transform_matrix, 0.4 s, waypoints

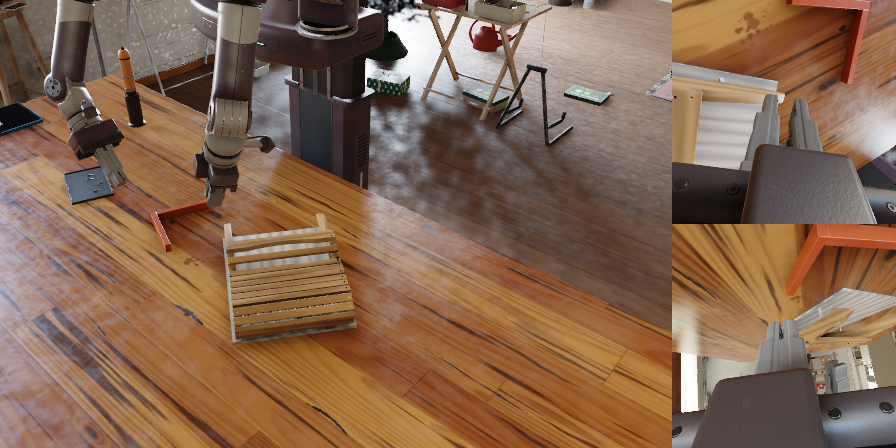R 482 -18 123, 1 70 -72, -100 1 -1, 2. L 413 213 149, -5 -40 -91, -47 -80 37, 13. Base. Camera 1026 1089 825, -60 -55 -58, -67 74 0
right matrix: -0.005 -1.000 0.012 0.482 -0.717 0.012 0.697 -0.018 -0.697 -0.005 -0.717 0.123; gripper: 0.002
left matrix: 0.883 -0.467 -0.046 0.413 -0.444 -0.801 -0.402 0.213 0.151 0.375 -0.915 0.149; gripper: 0.013
base: 0.000 0.000 0.000

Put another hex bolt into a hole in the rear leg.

right matrix: -0.006 -1.000 0.016 0.483 -0.716 0.015 0.698 -0.017 -0.698 -0.007 -0.716 0.122; gripper: 0.000
left matrix: 0.533 -0.844 -0.053 0.447 -0.717 -0.418 -0.558 0.119 0.449 0.336 -0.828 0.162
